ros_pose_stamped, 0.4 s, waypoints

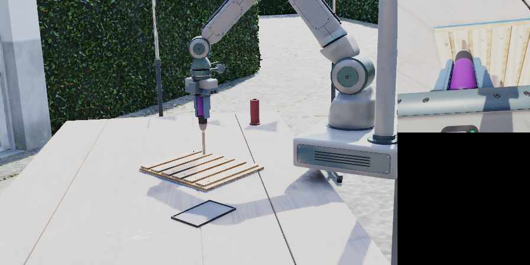R 526 138 160, 0 0 -100, -97 24 0, 31. Base. Camera -453 1706 574, 52 -82 -25, -85 -53 -4
pose: {position: {x: 0.5263, y: 0.1382, z: 0.1598}, orientation: {x: -0.617, y: 0.787, z: 0.000, w: 0.002}}
gripper: {position: 0.0305}
base: {forward: 0.0000, left: 0.0000, turn_left: 0.000}

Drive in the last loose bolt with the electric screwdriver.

pose: {position: {x: 0.5300, y: 0.1364, z: 0.1777}, orientation: {x: -0.617, y: 0.787, z: 0.000, w: 0.001}}
gripper: {position: 0.0013}
